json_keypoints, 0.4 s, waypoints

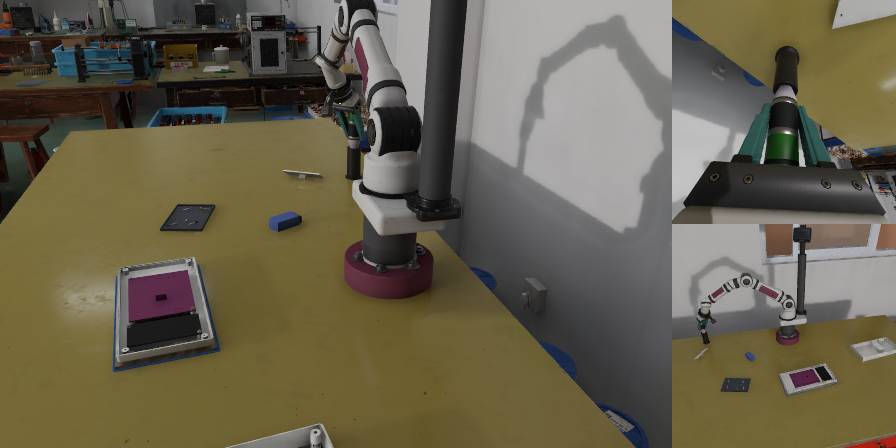R -85 -581 885, -37 -33 -87, 67 -74 0, 36. Camera 314 918 1303, -20 -89 -41, -97 22 0
{"arm": {"points": [-40.9, -541.9, 989.3, -104.1, -560.1, 885.1, -66.3, -602.1, 884.8]}}

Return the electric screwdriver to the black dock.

{"arm": {"points": [-41.2, -542.2, 986.4, -91.9, -574.4, 882.0, -78.6, -589.2, 882.0]}}
